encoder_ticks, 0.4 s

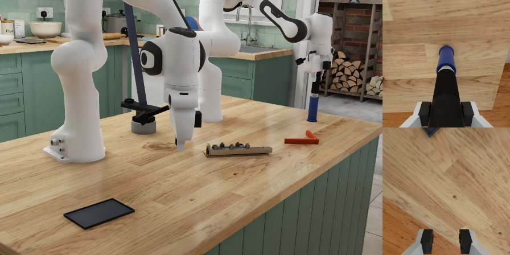R joints 24 6 -34 139 6 36 -60, 541 -449 931, 0 0 -100, -71 70 0, 30. L joints -127 44 89 135 -54 58 -6, 433 668 957, 0 -1 -100, 5 100 -1, 34. Camera 1260 -1361 1295, -58 77 -27, 79 61 3
2325,2117,1657,3632,2114,2459,1368,30,600,2547,3066,3588,1439,2710,1981,34

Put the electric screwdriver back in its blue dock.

2325,2116,1657,3632,2114,2459,1369,30,601,2543,3063,3589,1434,2706,1990,52
